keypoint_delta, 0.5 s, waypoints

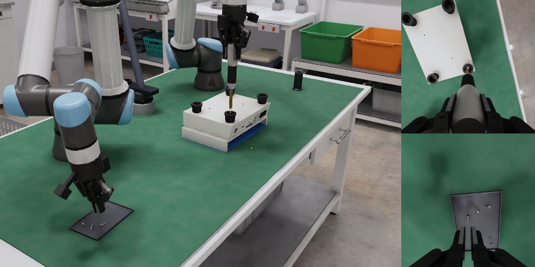R -254 630 916, 9 99 11, -82 0 58, 8. L 106 358 1377, 0 100 0, 60 0 -80, 34. Camera 704, 0 43 90, 100 -1 0

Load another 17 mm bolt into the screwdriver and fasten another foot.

R508540511503500498496500503 L500518500494499507506499491
